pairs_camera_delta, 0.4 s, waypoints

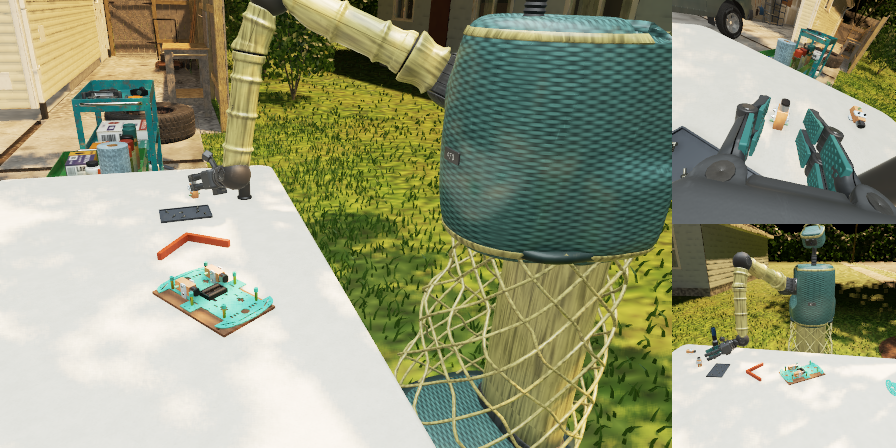R -421 -134 1598, -61 2 79, 77 -23 60, 46. Base. Camera 599, 3 -92 -40

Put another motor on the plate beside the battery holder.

position x=-30 y=+21 z=+47 rotation rx=+1.0 ry=+0.0 rz=+0.3 | base forward=+0 left=+0 turn_left=+0.0
